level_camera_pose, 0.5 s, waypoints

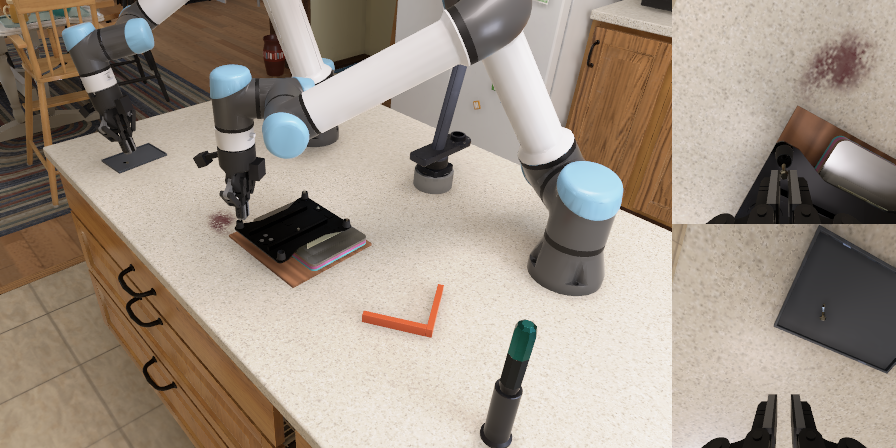R -531 670 1334, 24 97 -9, 33 0 94, 11. L -192 659 1019, 0 100 0, 34 0 94, 6. Camera 761, 1 57 82, 100 -1 0
R367667583524597491533500594011 L452665505500600500534500594006

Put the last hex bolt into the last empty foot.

R356675597504600499533500594007 L452665505500600500534500594000
